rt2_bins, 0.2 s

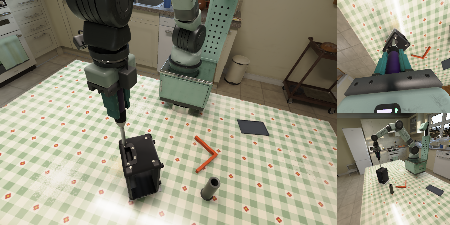R 508 -99 367, 1 0 -100, -99 14 -1, 30. Camera 764 76 651, -70 -14 -70, -28 95 9

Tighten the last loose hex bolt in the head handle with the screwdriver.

0 128 127 127 128 128 128 255
